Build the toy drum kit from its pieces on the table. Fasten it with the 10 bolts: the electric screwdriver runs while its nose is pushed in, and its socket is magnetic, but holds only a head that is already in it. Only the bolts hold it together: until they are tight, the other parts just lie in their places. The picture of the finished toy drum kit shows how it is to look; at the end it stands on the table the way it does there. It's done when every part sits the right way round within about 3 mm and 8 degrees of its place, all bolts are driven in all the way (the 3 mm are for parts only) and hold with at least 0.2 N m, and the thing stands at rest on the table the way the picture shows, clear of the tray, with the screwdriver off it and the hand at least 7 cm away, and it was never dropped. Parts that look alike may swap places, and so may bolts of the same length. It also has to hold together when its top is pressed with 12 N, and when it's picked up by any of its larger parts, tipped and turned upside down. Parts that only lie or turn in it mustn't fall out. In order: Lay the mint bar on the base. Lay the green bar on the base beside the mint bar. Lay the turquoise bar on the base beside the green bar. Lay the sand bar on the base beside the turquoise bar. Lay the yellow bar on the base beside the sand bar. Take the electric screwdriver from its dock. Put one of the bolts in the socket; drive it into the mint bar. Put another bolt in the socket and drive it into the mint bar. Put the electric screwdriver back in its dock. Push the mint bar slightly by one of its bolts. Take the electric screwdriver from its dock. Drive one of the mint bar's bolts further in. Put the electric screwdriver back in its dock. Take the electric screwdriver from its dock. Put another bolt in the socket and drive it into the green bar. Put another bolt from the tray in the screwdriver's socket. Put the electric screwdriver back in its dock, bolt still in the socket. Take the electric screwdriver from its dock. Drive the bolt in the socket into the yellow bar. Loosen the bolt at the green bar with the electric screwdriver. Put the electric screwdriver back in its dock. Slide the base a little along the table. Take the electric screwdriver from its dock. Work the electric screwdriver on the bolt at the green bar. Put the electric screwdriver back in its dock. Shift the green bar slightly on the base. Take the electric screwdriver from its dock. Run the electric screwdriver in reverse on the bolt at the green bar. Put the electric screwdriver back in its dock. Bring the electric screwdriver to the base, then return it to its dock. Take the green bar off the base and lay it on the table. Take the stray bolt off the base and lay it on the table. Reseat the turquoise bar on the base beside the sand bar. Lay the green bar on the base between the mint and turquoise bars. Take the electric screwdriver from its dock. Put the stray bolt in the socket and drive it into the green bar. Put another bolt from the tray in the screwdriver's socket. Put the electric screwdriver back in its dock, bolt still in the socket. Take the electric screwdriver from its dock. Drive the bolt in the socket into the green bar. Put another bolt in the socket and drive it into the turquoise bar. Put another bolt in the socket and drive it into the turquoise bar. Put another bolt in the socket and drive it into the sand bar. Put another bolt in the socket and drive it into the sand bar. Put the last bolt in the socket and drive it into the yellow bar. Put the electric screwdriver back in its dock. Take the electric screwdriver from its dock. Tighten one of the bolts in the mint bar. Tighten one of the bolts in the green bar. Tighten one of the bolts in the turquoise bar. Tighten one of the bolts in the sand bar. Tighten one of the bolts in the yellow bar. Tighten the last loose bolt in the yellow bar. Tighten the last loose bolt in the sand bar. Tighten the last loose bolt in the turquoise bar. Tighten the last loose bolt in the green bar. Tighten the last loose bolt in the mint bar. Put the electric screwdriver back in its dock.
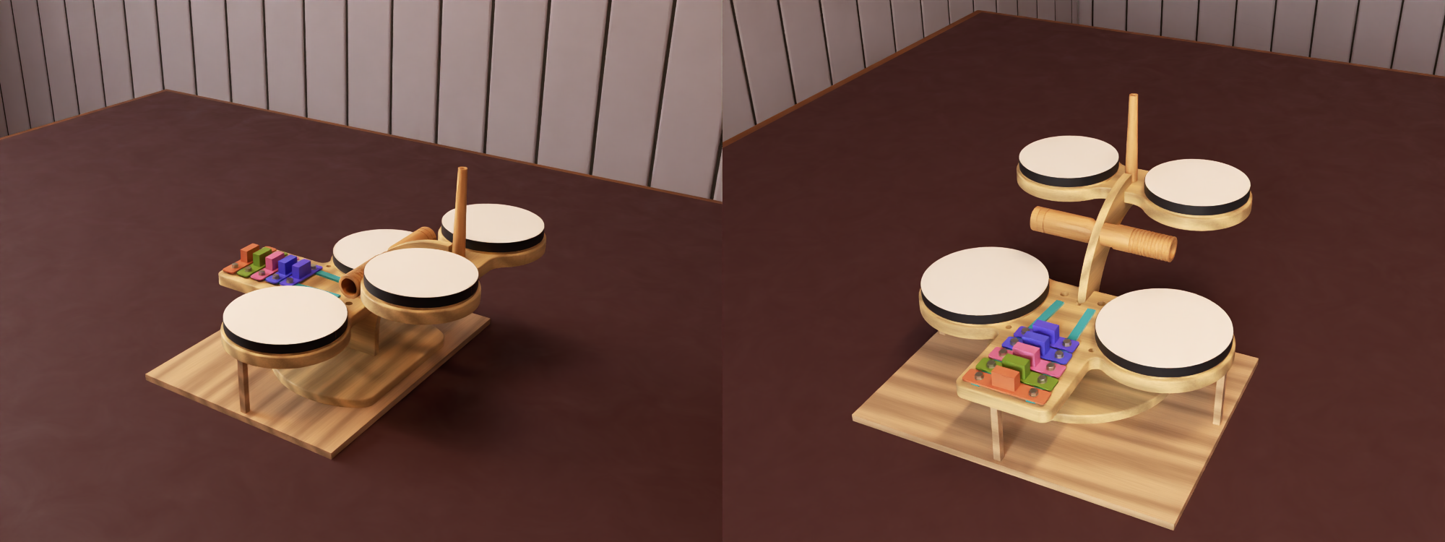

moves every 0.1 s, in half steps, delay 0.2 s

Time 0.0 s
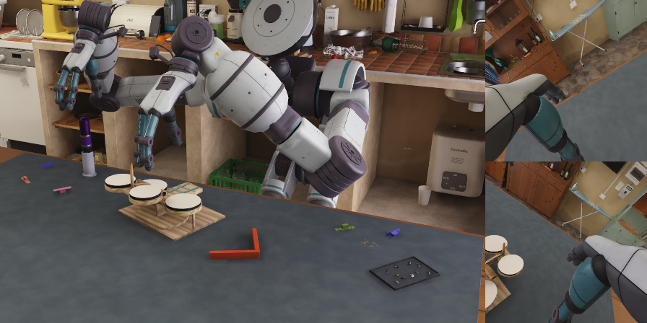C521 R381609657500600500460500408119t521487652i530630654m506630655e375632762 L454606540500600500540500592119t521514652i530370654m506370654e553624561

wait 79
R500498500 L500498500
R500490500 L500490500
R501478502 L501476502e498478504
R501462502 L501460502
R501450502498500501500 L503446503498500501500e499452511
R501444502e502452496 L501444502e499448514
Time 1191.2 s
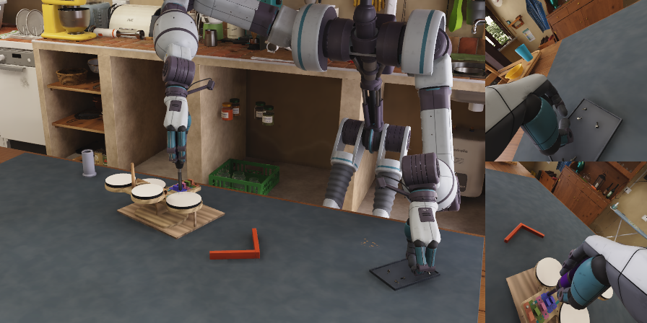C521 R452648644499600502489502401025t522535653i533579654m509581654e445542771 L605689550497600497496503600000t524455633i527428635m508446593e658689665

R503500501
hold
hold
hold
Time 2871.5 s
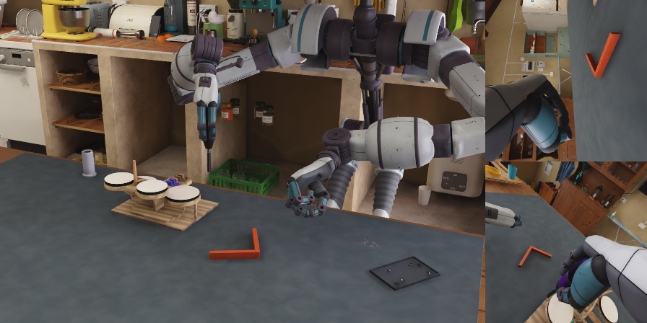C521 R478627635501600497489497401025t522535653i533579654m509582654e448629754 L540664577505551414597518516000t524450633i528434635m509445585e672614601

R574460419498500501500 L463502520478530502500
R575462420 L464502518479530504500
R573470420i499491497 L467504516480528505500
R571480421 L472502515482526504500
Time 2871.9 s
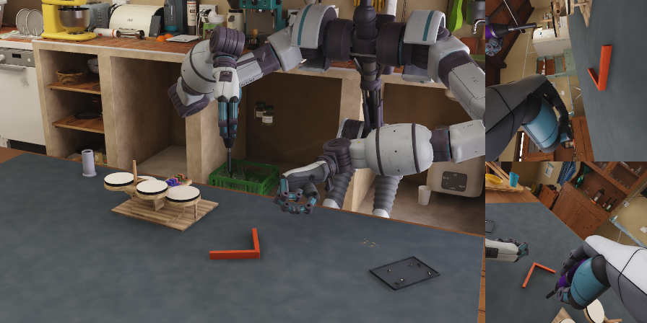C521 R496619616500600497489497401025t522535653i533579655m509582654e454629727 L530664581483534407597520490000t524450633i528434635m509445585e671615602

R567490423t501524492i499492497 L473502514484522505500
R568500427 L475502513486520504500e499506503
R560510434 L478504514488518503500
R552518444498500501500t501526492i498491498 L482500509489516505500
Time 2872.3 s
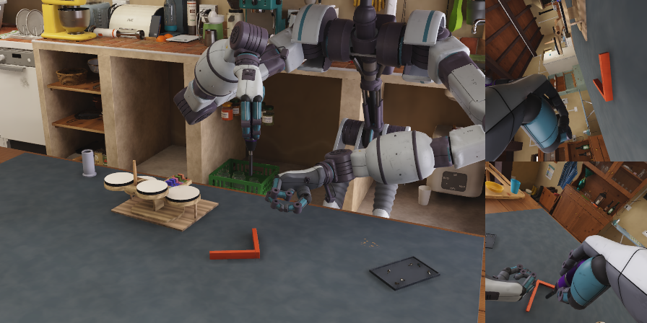C521 R508616601500600497489497401025t522535653i533579654m509582654e462628707 L524664584469523408594521474000t524450633i528434635m509445585e671618602

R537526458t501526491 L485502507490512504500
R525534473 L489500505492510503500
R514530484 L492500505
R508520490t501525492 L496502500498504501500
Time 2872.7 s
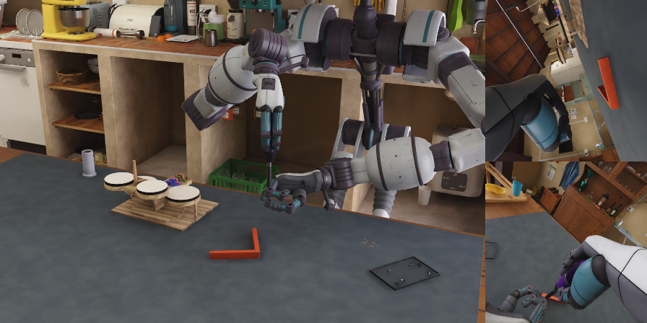C521 R519622590500600497489497401025t523535653i533579655m509582654e469630699 L519664586459515410590520462000t524450633i528434635m509445585e671619603

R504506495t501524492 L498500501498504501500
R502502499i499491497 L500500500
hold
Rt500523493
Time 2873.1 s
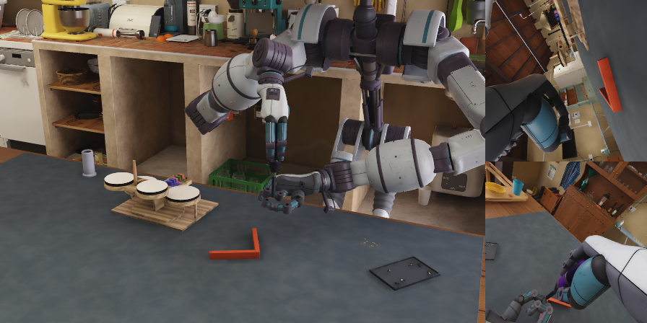C521 R520625588500600497489497401025t523536653i533579655m509582654e470632698 L519664586457513411589520460000t524450633i528434635m509445585e672620603

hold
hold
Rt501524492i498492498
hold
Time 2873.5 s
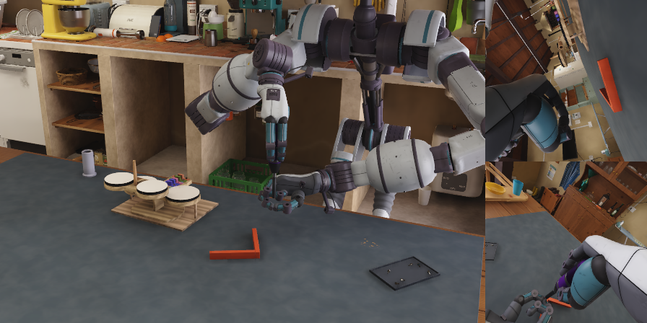C521 R520625588500600497489497401025t522535653i533579654m509582654e470632699 L519664586457513411589520459000t524450633i528434635m509445585e672620603

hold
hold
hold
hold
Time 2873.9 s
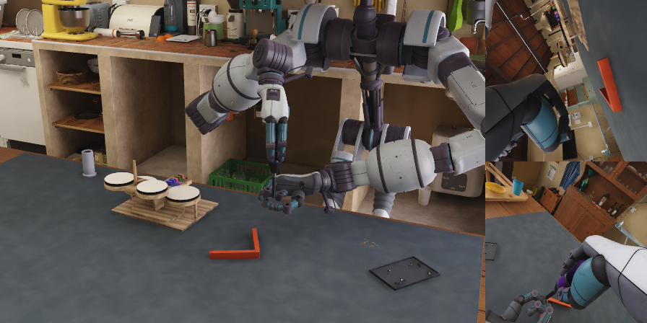C521 R520625588500600497489497401025t523535653i533579655m509582654e470632699 L519664586457513411589520459000t524450633i528434635m509445585e672620603

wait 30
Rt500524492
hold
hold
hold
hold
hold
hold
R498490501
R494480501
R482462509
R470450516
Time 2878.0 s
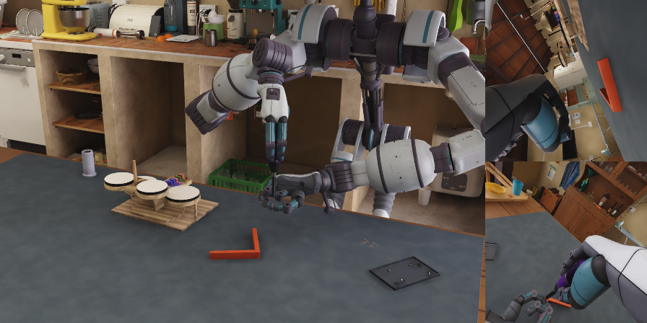C521 R519623589500600496489496401025t522535653i533579655m509582654e470631698 L519664586457513411589520459000t524450633i528434635m509445585e672620603

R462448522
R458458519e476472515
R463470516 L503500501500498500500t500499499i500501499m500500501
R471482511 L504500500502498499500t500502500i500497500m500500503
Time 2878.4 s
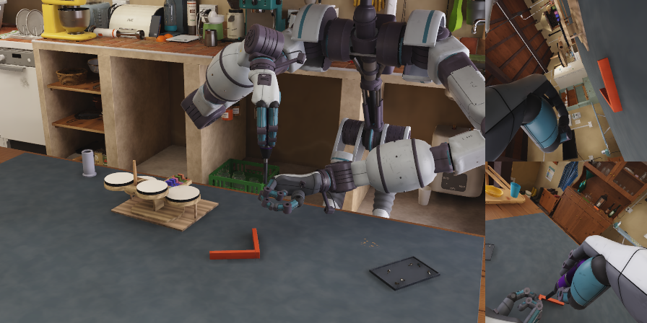C521 R512614592500600496489496401025t522535653i533579655m509582654e466626700 L519664586457513411589520459000t524450633i528434635m509445585e672620603

R485494507 L517500497508492497500t500505500i499495500m499498505e502488496
R492496503 L532498492516482495500t500505501i499494501m499498505
L553496486525472491500m500500503
L573494481534462491500m500500502e522468493
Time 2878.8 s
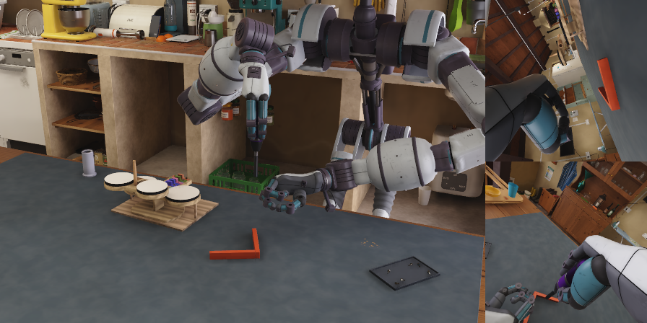C521 R508612594500600496489496401025t522535653i533579655m509582654e464625702 L522664585463519409592520466000t524454633i527430635m508444589e673618603

L587492477540454489500t500501500m500501502
L592494478545452489500e527466498
L592496478545452493500
L591498476544452499500m500501501e534478502
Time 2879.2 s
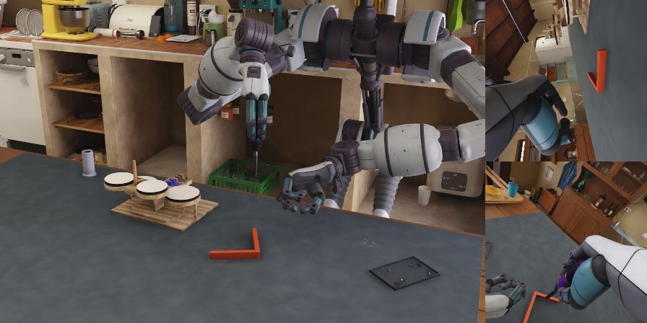C521 R508612594500600496489497401025t522535653i533579655m509582654e464625702 L540664581491546411598518500000t524455633i527428636m508445592e678612602

L593506475544452503500
L594506470545452508500e549484510
L598514468544452510500
L597520470542452514500e561492519
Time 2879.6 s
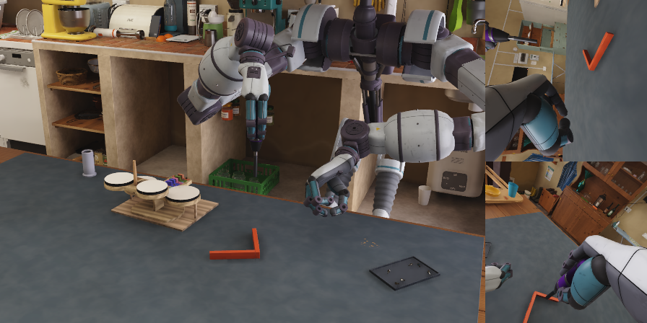C521 R508612594500600496489496401025t522535653i533579655m509582654e463625702 L561666577516571432592514537000t524455633i527428636m508446593e688608604

L596528473539454518500
L596532473537454522500
L596538473532454525500e578500539
L596540476530456526500
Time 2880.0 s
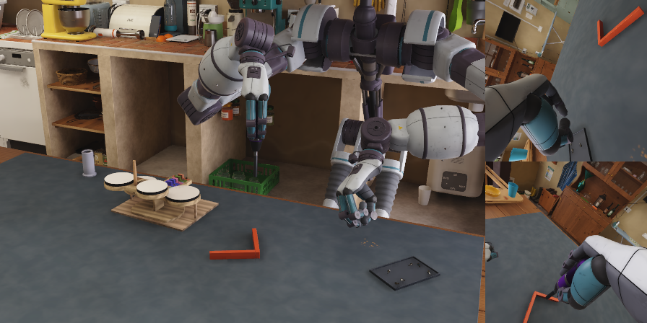C521 R508612594500600496489496401025t522535653i533579655m509582654e463625702 L581672572524590462572510568000t524455633i527428636m508446593e702608609

L593540471527458528500
L590546467523460530500
L584544469519462531500e570494544
L579542475517466527500
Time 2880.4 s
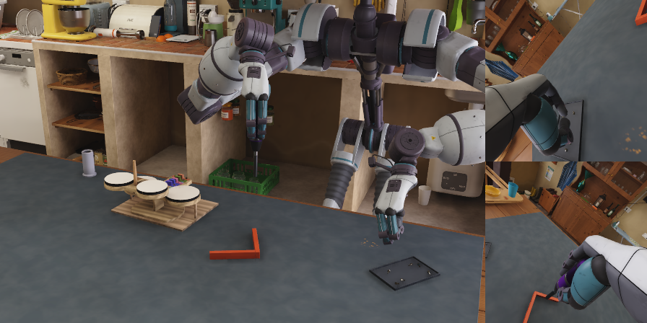C521 R508612594500600496489496401025t522535653i533579655m509582654e464625703 L602683567510599489543505590000t524455633i527428636m508446593e718608618

L562530485514474522500
L541518491507482515500
L521510496503490508500
hold
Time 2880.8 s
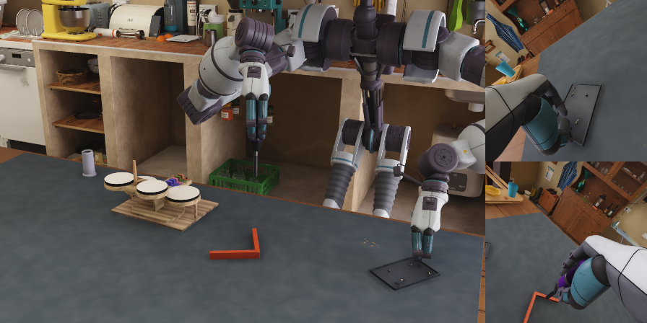C521 R508612594500600496489496401025t522535653i533579655m509582654e463625702 L613689564497600498526503596000t524455633i527428636m508446593e728607626

hold
hold
L501500502
hold
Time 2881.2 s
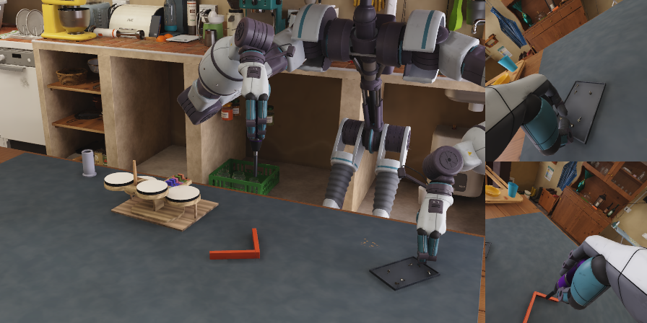C521 R508612594500600497489497401025t522535653i533579655m509582654e463625702 L613689564496600498525503597000t524455633i527428636m508446593e729607626

hold
hold
hold
hold
L500500500
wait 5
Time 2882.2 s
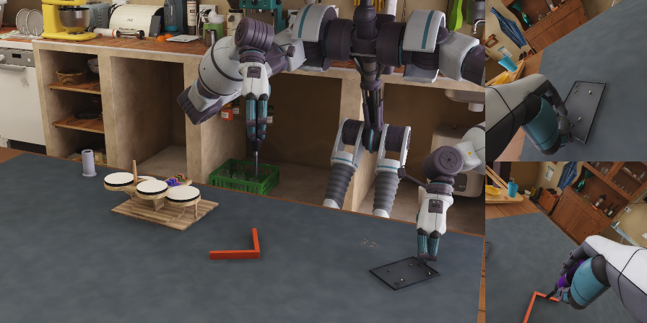C521 R508612594500600496489497401025t522535653i533579655m509582654e464625702 L613689564496600498525503597000t524455633i527428636m508446593e729607626

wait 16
L495502503500498500500
L487506506500496500500
L479512508500494500500
L473518510500494500500
L475522509500494500500
L484524505
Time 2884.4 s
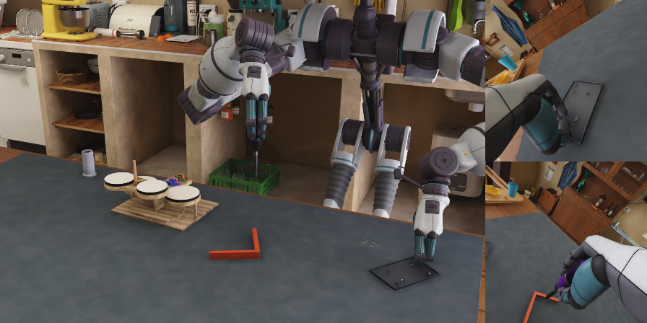C521 R508612594500600497489497401025t522535653i533579655m509582654e464625702 L609691565496600498522503598000t524455633i527428636m508446593e726610624

L494520501
L498514501
L500506500
hold
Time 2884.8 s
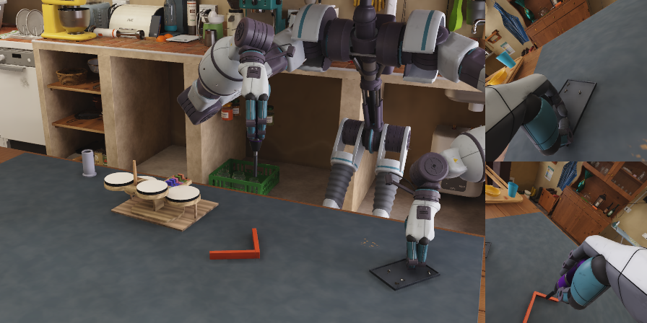C521 R508612594500600497489497401025t522535653i533579655m509582654e464625702 L607695566496600498520502598000t524455633i527428636m508446593e723612623

hold
hold
hold
hold
